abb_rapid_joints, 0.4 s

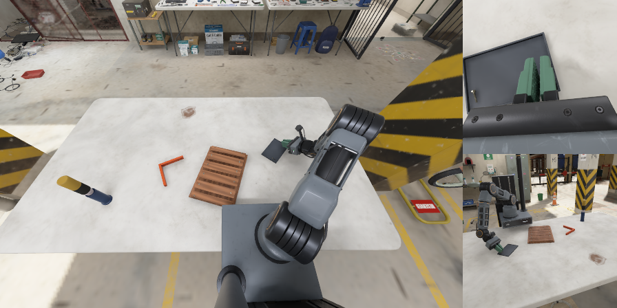R joints 36 55 102 87 55 28, 536 -157 34, 63 55 -55, 66 -75 0, 6. Torso joints 478. Base. Camera 10 164 733, 55 -2 -83, -3 -100 0
MoveAbsJ [36.4,55.3,101.6,86.9,54.8,27.5], vmax, fine, tool0;
g_MoveTo 6.0;
Set_torso [478.5];
Set_base [0.0,0.0,0.0];

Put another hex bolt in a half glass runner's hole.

MoveAbsJ [27.0,44.0,109.9,84.0,42.4,35.1], vmax, fine, tool0;
g_MoveTo 0.1;
